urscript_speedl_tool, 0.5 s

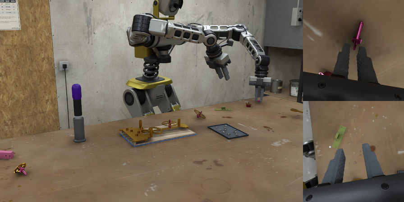R 333 261 1431, 42 86 30, 53 3 -85, 30. L 582 428 1656, -7 99 -15, 90 0 -43, 14. Base. Camera 450, 0 25 97, 100 1 0

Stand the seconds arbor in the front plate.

speedl(in_tool([0.000, 0.000, 0.000, 0.00, 0.00, 0.00]), a=5) # right
rq_move(184) # right
speedl(in_tool([0.001, 0.001, 0.007, 0.01, 0.00, 0.00]), a=5) # left
rq_move(223) # left
set_base([0.000, 0.000, 0.000])
